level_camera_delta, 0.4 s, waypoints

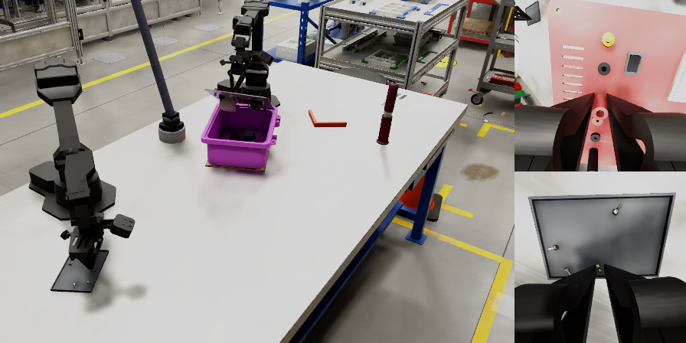R -379 826 907, 0 100 0, 0 0 100, 9. L -56 606 1509, -11 87 -48, 6 49 87, 14. Camera 852, 2 52 86, 100 -3 0

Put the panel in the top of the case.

R500500500500500500501 L501510500499499500490
